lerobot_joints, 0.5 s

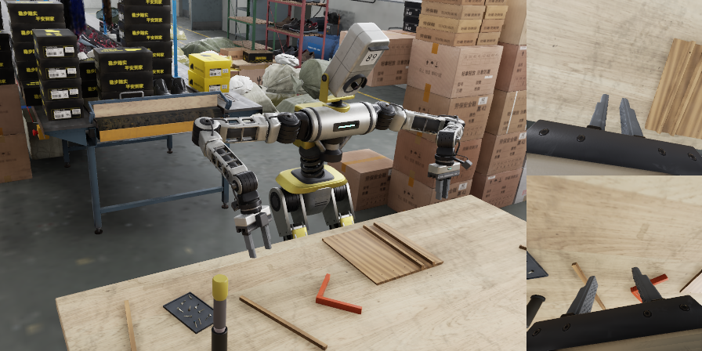R joints 71 99 -85 104 96 -57 -18, 372 -488 109, 32 12 -94, -36 93 0, 60. L joints 68 66 -66 126 78 -93 57, 381 257 150, 14 -1 -99, 0 -100 1, 21. Torso joints 369. Base. Camera 1479 -1127 897, -80 46 -39, 48 88 5
{"right_j1.pos": 71.1, "right_j2.pos": 98.9, "right_j3.pos": -84.7, "right_j4.pos": 104.1, "right_j5.pos": 95.6, "right_j6.pos": -57.2, "right_j7.pos": -17.8, "right_grip.pos": 54, "left_j1.pos": 68.0, "left_j2.pos": 66.3, "left_j3.pos": -66.1, "left_j4.pos": 125.7, "left_j5.pos": 78.0, "left_j6.pos": -93.0, "left_j7.pos": 56.5, "left_grip.pos": 19, "t1.pos": 369.2, "forward.pos": 0.0, "left.pos": 0.0, "turn_left.pos": 0.0}

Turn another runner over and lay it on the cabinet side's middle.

{"right_j1.pos": 71.5, "right_j2.pos": 92.9, "right_j3.pos": -82.6, "right_j4.pos": 95.5, "right_j5.pos": 95.4, "right_j6.pos": -64.2, "right_j7.pos": -19.9, "right_grip.pos": 42, "left_j1.pos": 68.0, "left_j2.pos": 66.3, "left_j3.pos": -66.2, "left_j4.pos": 125.6, "left_j5.pos": 77.9, "left_j6.pos": -93.0, "left_j7.pos": 56.5, "left_grip.pos": 19, "t1.pos": 369.2, "forward.pos": 0.0, "left.pos": 0.0, "turn_left.pos": 0.0}
